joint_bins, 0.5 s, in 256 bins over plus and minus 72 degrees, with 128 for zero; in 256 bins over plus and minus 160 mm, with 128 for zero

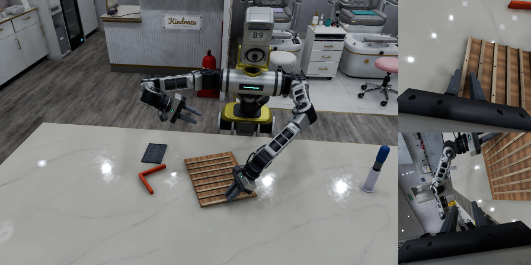R joints 90 66 -73 87 -30 86 -163, 427 -225 278, -12 88 -45, 14 -43 -89, 32. L joints 93 3 -119 50 -44 38 -40, 614 -62 33, 24 -55 -80, -92 -39 0, 20. Torso joints 288. Base. Camera 1492 -57 940, -82 -12 -57, -15 99 0

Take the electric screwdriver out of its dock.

127 128 128 128 128 128 127 73 150 140 121 151 128 128 146 47 130 128 128 128
